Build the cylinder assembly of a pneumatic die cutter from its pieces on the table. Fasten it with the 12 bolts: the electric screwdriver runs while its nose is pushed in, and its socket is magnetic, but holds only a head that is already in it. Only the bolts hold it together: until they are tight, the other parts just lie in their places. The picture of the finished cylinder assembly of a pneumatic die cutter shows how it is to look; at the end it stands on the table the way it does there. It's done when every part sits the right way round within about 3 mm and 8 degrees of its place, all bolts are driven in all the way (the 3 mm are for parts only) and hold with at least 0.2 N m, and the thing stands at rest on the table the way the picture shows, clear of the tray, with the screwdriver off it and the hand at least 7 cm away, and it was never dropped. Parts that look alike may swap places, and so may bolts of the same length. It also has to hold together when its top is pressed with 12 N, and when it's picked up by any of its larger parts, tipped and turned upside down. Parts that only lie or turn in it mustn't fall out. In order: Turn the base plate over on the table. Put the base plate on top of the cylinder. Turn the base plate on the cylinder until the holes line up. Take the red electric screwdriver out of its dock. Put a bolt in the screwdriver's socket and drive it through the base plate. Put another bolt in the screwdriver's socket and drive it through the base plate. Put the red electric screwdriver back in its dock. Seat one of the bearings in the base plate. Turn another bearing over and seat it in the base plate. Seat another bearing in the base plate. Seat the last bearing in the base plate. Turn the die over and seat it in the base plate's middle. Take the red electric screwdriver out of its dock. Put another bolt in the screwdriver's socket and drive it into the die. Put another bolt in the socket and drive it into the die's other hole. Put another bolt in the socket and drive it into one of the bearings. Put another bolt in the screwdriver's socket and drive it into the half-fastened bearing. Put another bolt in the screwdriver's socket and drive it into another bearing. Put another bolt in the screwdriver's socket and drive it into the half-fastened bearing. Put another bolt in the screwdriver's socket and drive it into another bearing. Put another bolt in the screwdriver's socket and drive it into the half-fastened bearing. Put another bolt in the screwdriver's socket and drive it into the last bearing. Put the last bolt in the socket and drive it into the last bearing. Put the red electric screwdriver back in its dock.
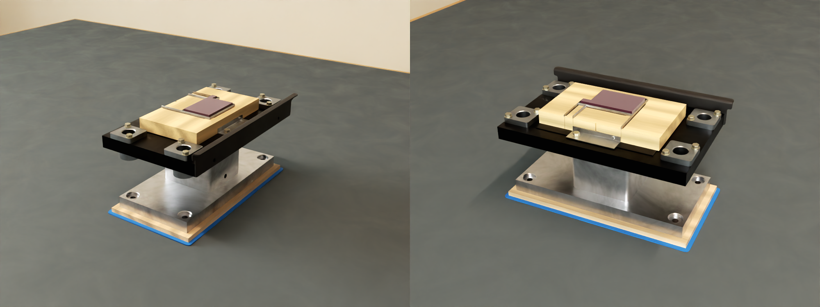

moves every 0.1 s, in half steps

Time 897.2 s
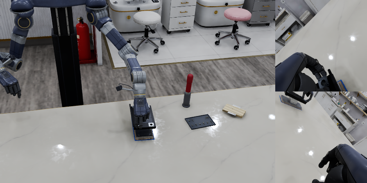C535 R343746597514598489577482439017t516525624i516569626m506544574r490540566l478539559e312744679 L506762560502600500489501599022t515473625i524436625m506436625r490457556l478458551e490715663

Lt500502500i500498500m500498500
Lt500503500i500497500m500497500
Lt500503500i500496500m500496500
Lt500504500i500495500m500495500r500502504l500502503
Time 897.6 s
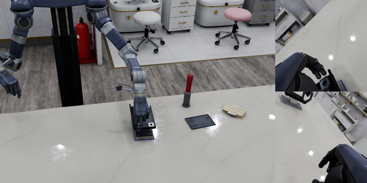C535 R343746597514598489577482439017t516525624i516569626m506544574r490540566l478539559e312744679 L506762560502600499489501599029t515476625i524432625m506432625r490457556l478458551e490715663

Lt500502500r500501503
Lr500502507l501502506
Lr500500504l500500504
Lr500500504l500500502
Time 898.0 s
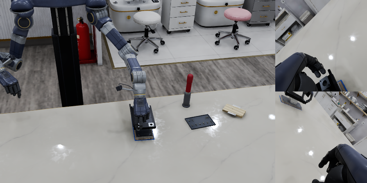C535 R343746597514598489577482439017t516525624i516569626m506544574r490540566l478539559e312744679 L506762560502600499489501599034t515478625i524429625m506429625r490459562l479460556e490715663

Lr500500502l500500502
Lt500502500i500498500m500498500r500500502
L499492501t500504500i500496500m500496500
L499486501r500501501l500500501
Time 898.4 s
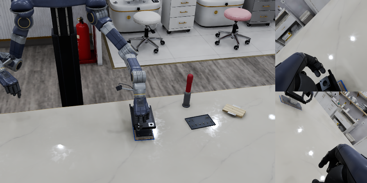C535 R343746597514598489577482439017t516525624i516569626m506544574r490540566l478539559e312744679 L506761560502600500489501599039t515480625i524426625m506426625r490459565l478460558e491714663

L499476501r500501501
L500466503
L500468503r500500501l501501501
L501478501
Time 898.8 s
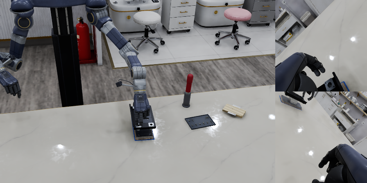C535 R343746597514598489577482439017t516525624i516569626m506544574r490540566l478539559e312744679 L506755560503600499489501599042t515482625i524425625m506425625r490460566l479461559e492713663

L500488500
hold
hold
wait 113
L499492504
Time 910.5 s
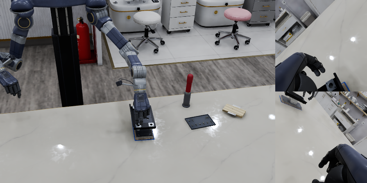C535 R343746597514598489577482439017t516525624i516569626m506544574r490540566l478539559e312744679 L506754560502600500489501599042t515482625i524425625m506425625r490460566l479461560e492712662

L500484506
L501476504
L500470503
L499472504
